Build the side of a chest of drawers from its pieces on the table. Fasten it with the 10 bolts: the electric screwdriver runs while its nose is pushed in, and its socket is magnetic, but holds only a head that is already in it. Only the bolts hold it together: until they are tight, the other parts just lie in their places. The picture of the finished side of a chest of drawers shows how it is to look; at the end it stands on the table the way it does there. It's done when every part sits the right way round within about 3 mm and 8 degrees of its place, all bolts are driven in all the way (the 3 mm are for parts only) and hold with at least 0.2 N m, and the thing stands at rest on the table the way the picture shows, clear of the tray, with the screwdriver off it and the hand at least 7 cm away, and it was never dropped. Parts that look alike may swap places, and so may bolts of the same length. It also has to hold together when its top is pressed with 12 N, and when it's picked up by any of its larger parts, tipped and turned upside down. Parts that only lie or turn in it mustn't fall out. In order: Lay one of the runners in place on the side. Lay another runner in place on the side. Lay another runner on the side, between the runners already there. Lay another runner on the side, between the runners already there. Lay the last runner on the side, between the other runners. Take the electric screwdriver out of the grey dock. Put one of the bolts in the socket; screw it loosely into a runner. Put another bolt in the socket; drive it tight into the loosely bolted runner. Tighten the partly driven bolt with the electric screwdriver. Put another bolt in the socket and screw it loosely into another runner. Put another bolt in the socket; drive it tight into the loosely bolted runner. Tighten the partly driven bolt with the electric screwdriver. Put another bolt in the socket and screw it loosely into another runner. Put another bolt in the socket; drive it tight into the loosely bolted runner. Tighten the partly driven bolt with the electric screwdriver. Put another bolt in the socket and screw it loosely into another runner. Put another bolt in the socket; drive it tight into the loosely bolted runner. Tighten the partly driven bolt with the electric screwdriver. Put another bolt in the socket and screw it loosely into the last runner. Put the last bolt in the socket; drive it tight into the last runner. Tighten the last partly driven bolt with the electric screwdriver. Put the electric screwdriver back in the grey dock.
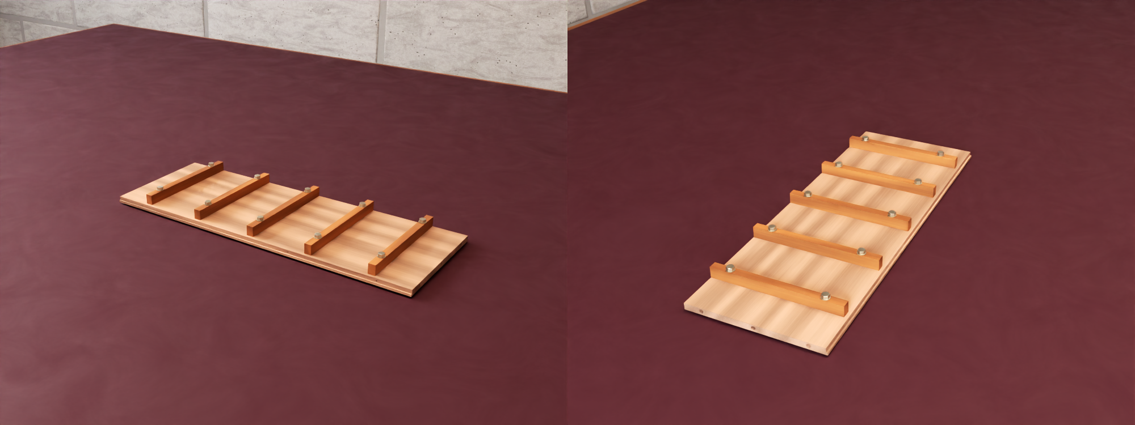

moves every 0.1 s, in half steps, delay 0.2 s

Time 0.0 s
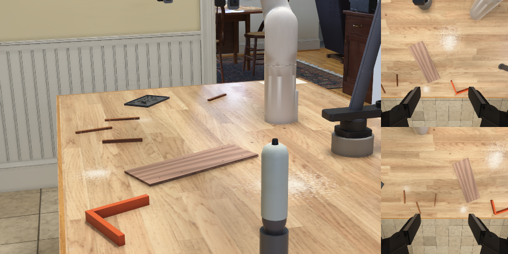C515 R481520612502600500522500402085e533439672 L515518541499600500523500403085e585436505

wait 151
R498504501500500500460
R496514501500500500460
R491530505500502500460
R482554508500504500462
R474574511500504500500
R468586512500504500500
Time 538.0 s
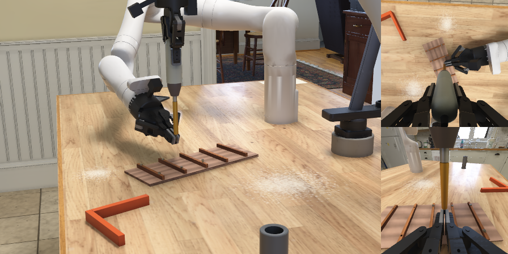C515 R485596576551533420416500446002e463525702 L486547572501600500473500596036e550450531

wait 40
R500500500500500500514
R500502500500500500504
hold
hold
hold
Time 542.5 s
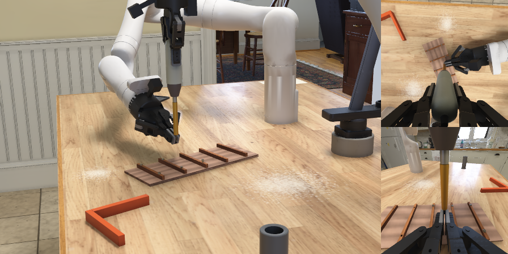C515 R485596576551533420416500446011e463525702 L486547572501600500473500596036e550450531

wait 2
R499500503 L500496500
R494502508 L500492500
R490508514506500504500 L500492500
R490516516513500508500
R495522510521500512500
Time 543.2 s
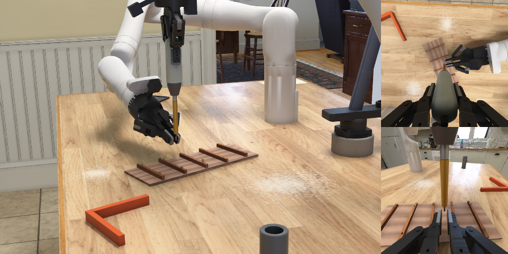C515 R484597577551533420416500446010e463525702 L486547572501600500473500596036e550450531

R498526507528500516500
R499526504524500515500 L500498500500504500500
R499526503516500512500 L500498500500508500500
R499526503 L503500501500514500500
R497516499 L504500505500522500500
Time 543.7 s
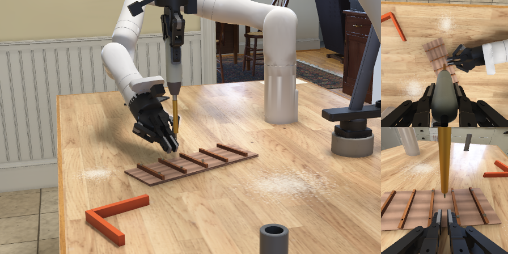C515 R483603579546553429416500446010e464510695 L486546572501600500476500597036e550450530

R498514501 L504502507500530500500
R500508500 L504502507500534500500
R501508502 L504502507500536500500
R501512502 L505500509500536500500
L504500507500536500500
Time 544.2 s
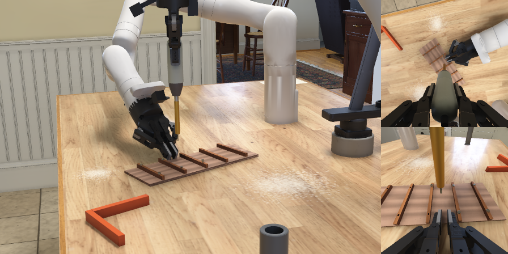C515 R482606579545555430416500446010e464510693 L487547573501600500497500600036e549450530

R501512502503500501500 L504502507500536500500
L504502507502536499500
L505502509502536499500
L505502509500536500500
L506502506500536500500
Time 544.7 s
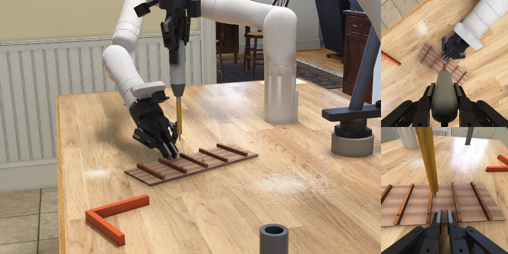C515 R482606579545555430416500446010e464510693 L488548576501600500534500594036e548450529

L506502506500536500500
L504500505500534500500
L505500509500536500500
L504502507500536500500
L505504509500534500500
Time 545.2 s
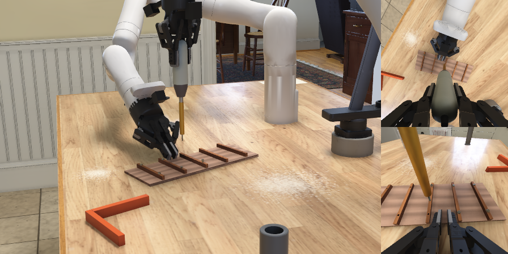C515 R482606579545555430416500446010e464510693 L489549578500600500564500577036e547451527

L504506507500532500500
L502512508500526500500
L498522507500514500500
L497528505
L499524503500502500500
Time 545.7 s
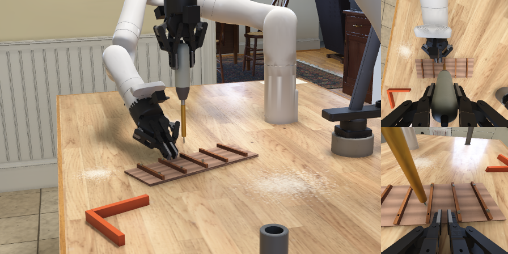C515 R482606579545555430416500446010e464510693 L490552581500600499583500556036e545451527

L499516503
L500512500
L500506500
hold
hold
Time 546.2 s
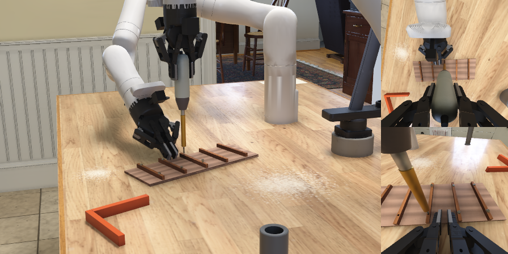C515 R482606579545555430416500446010e464510693 L490558581500600499584500555036e543453528

hold
hold
hold
hold
hold
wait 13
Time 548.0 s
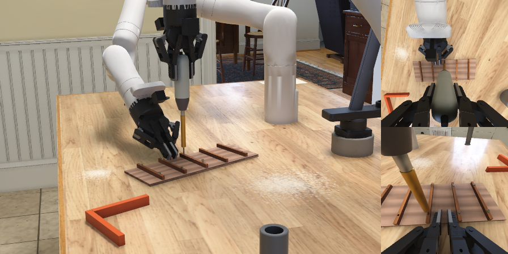C515 R482606579545555430416500446010e464510693 L490558581500600499584500555036e543453528

hold
hold
hold
hold
hold
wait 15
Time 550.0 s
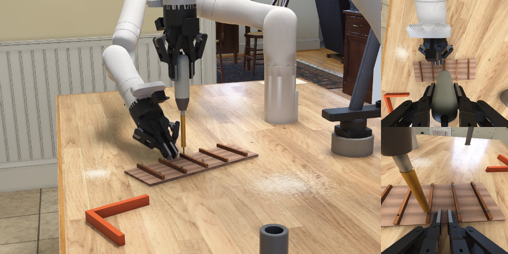C515 R482606579545555430416500446010e464510693 L490558581500600499584500555036e543453528

hold
hold
hold
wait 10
L500500500
hold
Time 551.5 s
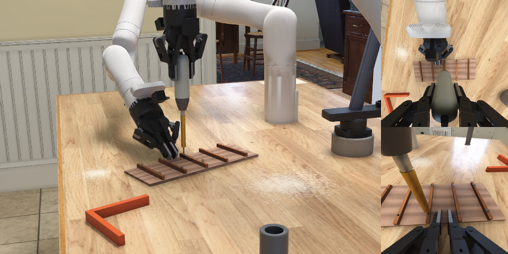C515 R482606579545555430416500446010e464510693 L490558581500600499584500555036e543453528

L501502502
hold
L502502499
L500502500
hold
hold
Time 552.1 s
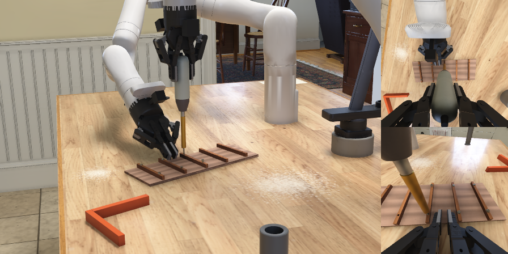C515 R482606579545555430416500446010e464510693 L490558581500600499584500555036e543453528

hold
hold
hold
hold
hold
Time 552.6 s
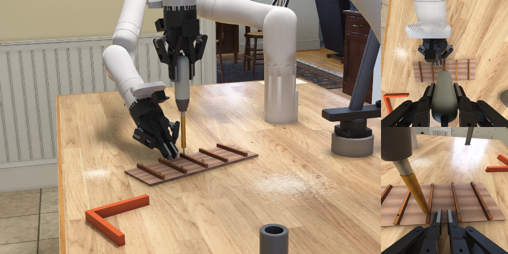C515 R482606579545555430416500446010e464510693 L490558581500600499584500555036e543453528

hold
hold
hold
hold
hold
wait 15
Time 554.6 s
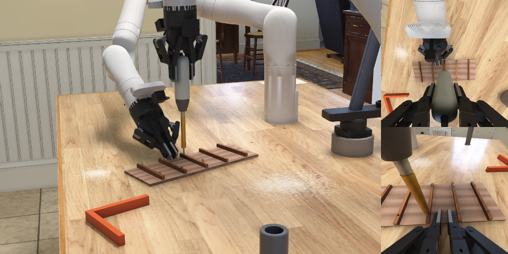C515 R482606579545555430416500446010e464510693 L490558581500600499584500555036e543453528

hold
hold
L500498500
hold
L500496500
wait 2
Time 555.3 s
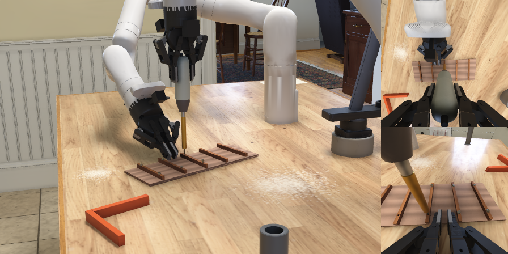C515 R482606579545555430416500446010e464510693 L490559581500600499584500555036e543453528

L500498500
L500500500
L500502500
L500502500
hold
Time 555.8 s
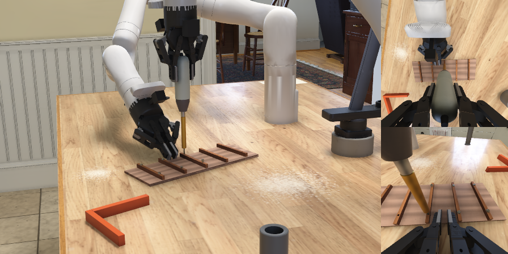C515 R482606579545555430416500446010e464510693 L490559581500600499584500555036e543453528

hold
hold
hold
hold
hold
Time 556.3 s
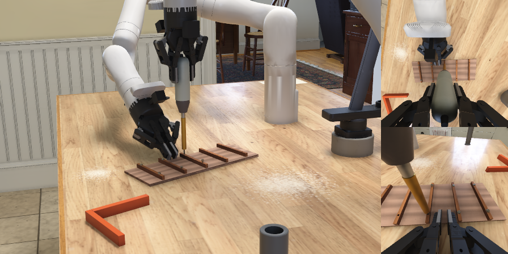C515 R482606579545555430416500446010e464510693 L490559581500600499584500555036e543453528

hold
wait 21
L500502500
L497504499
L497504499
L497502499
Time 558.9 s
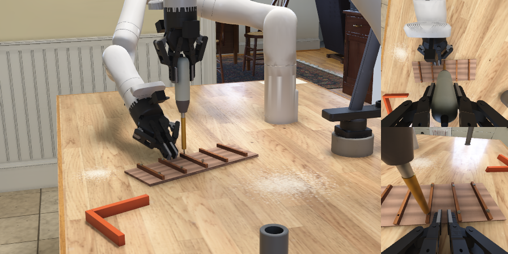C515 R482606579545555430416500446010e464510693 L490559581500600499584500555036e543453528

L500502500
L500502500
L502500499
hold
L503500501
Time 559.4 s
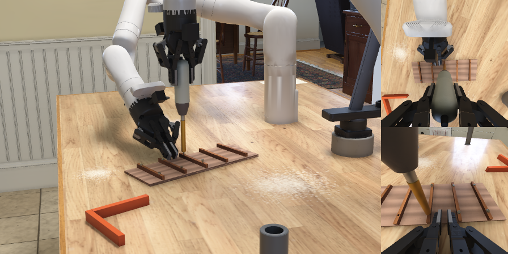C515 R482606579545555430416500446010e464510693 L489561581500600499584500555036e542454528

hold
L501500502
L498500501
L497500499
L499500496
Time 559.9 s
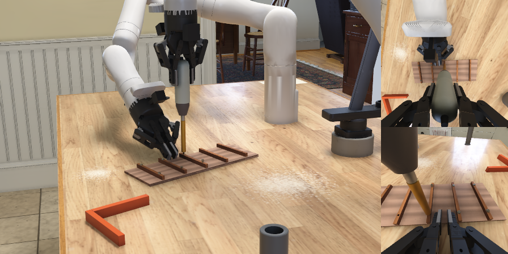C515 R482606579545555430416500446010e464510693 L490561581500600499584501555036e542454529

L501500497
L504500499
L503500503
L502500506
L501498502
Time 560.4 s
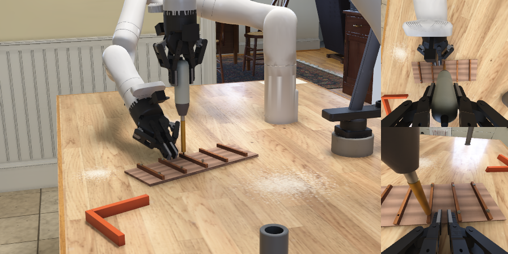C515 R482606579545555430416500446010e464510693 L490561581500600500584500555036e542453528

L499498498
hold
hold
hold
hold
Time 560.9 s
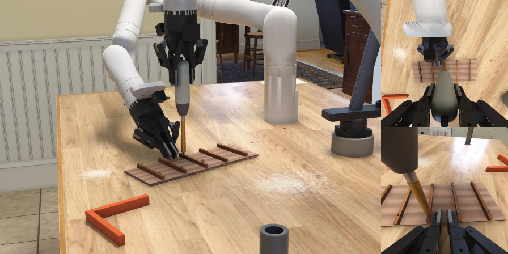C515 R482606579545555430416500446010e464510693 L490561581500600499584501555036e542454528

hold
hold
hold
hold
hold
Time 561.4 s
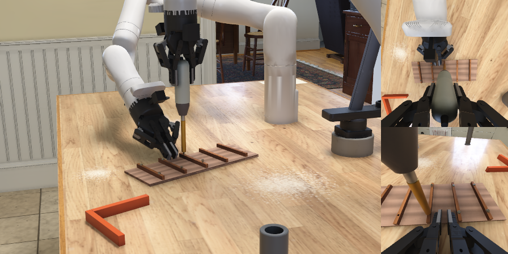C515 R482606579545555430416500446010e464510693 L490561581500600499584501555036e542454529

hold
hold
hold
L500498500501500497500
hold
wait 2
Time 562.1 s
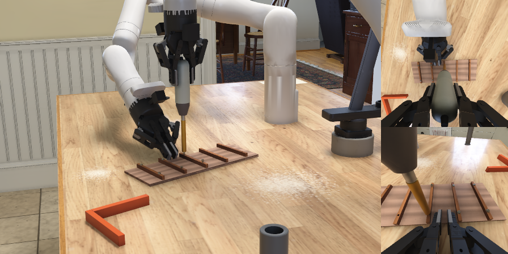C515 R482606579545555430416500446010e464510693 L490561581500600499584500555036e542454528

L500500500500500500500
hold
hold
hold
hold
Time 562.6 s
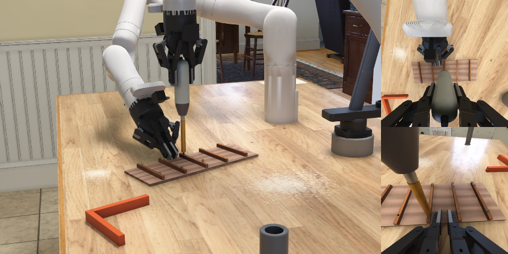C515 R482606579545555430416500446010e464510693 L489561581500600500584500555036e542454528

hold
hold
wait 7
L502504499
L502506499
L504510499
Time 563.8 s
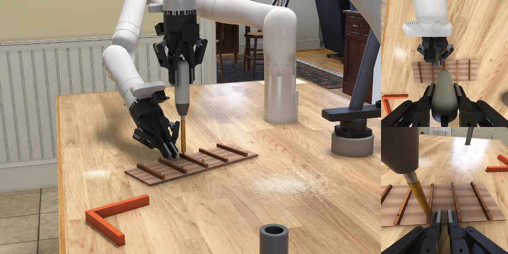C515 R482606579545555430416500446010e464510693 L489561581500600500584500555036e542454528

hold
L504510499
hold
L504512499
hold
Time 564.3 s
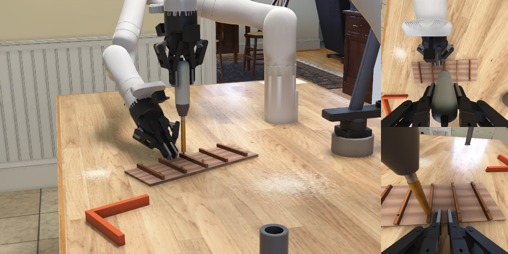C515 R482606579545555430416500446010e464510693 L490561581499600500584501555036e543453528

L504512499
hold
hold
L504512499
hold
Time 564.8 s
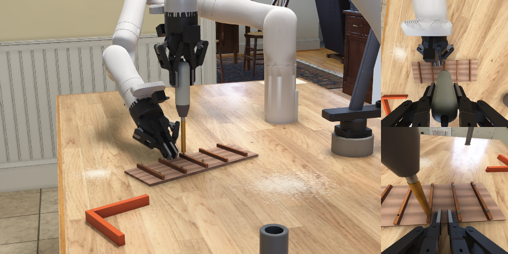C515 R482606579545555430416500446010e464510693 L490562581499600500584501555036e543453528

L504514499
hold
hold
hold
hold
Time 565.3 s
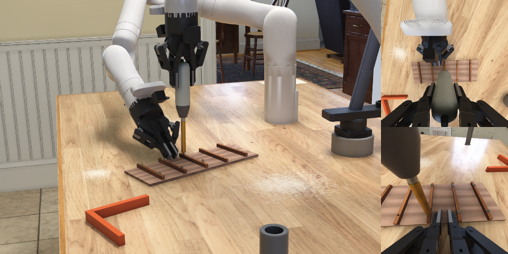C515 R482606579545555430416500446010e464510693 L490562581499600500584501555036e543453528

hold
L504514499
hold
hold
hold
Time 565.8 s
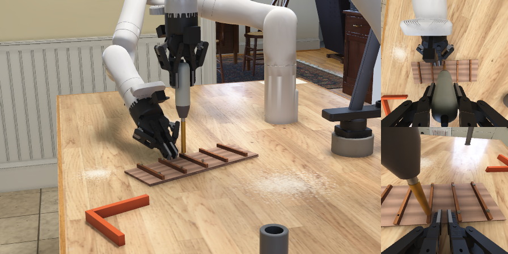C515 R482606579545555430416500446010e464510693 L490562581499600500583501555036e543453528

hold
hold
L501514497
hold
hold
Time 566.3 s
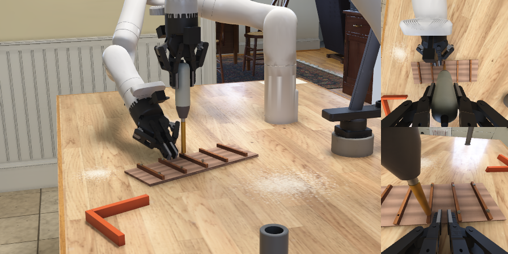C515 R482606579545555430416500446010e464510693 L490562581499600500583501555036e543453528

L504512499
hold
L504514499
hold
hold
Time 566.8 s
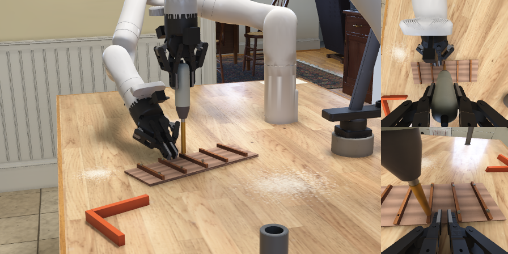C515 R482606579545555430416500446010e464510693 L490563581499600500583501555036e542454528

hold
hold
hold
hold
hold
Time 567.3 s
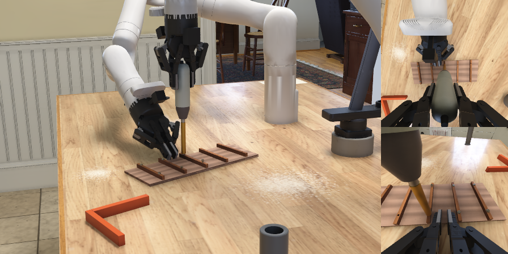C515 R482606579545555430416500446010e464510693 L490563581499600500584501555036e542454528

hold
L504514499
hold
hold
hold
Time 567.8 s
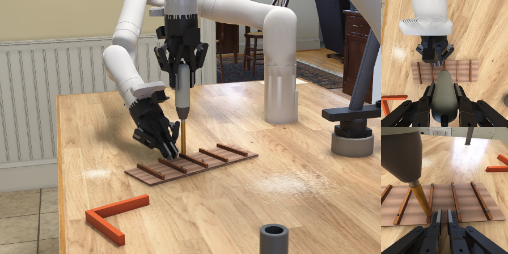C515 R482606579545555430416500446010e464510693 L490563581499600500583501555036e542454528

hold
hold
hold
L504514499
hold
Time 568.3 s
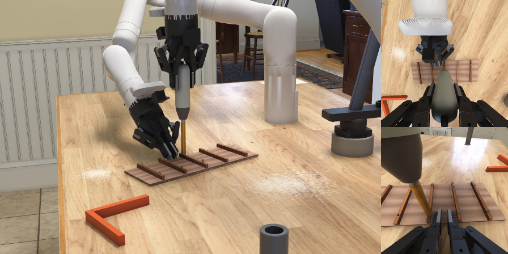C515 R482606579545555430416500446010e464510693 L490563581499600500583501555036e542454528

hold
hold
hold
hold
hold
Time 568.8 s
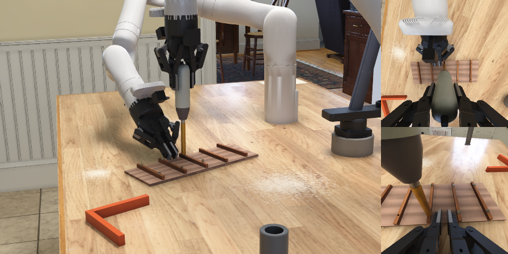C515 R482606579545555430416500446010e464510693 L490563581499600500583501556036e542454528

hold
hold
hold
hold
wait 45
L502512499
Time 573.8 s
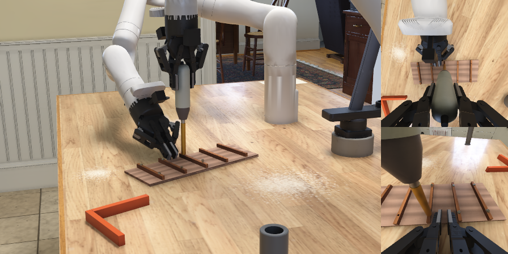C515 R482606579545555430416500446010e464510693 L490563581499600500584501555036e542454528

L500506500
L500498500
L500492500
L501486502
L499478503
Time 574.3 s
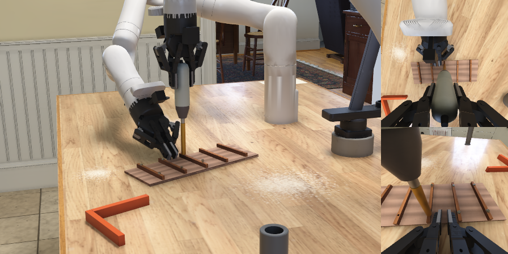C515 R482606579545555430416500446010e464510693 L490562581500600499584500555036e542454529

L501472502
L499480498
R501510502 L504488492
R501504502 L510492484
R501496502 L517496474
